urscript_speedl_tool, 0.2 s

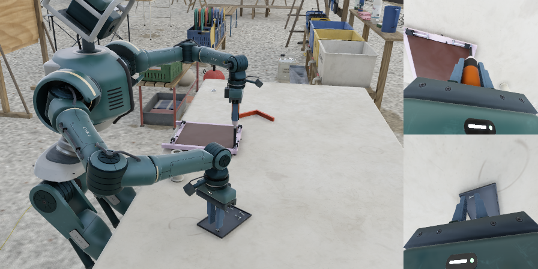R 44 696 952, 0 100 0, -69 0 73, 19. L 136 577 1468, 0 100 0, -17 0 -99, 30. Base. Camera 738, 0 41 91, 100 -1 0

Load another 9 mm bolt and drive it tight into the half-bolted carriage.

speedl(in_tool([0.000, 0.000, 0.000, 0.00, 0.00, 0.00]), a=5) # right
rq_move(211) # right
speedl(in_tool([-0.001, 0.003, 0.002, 0.00, 0.00, 0.00]), a=5) # left
rq_move(255) # left
set_base([0.000, 0.000, 0.00])
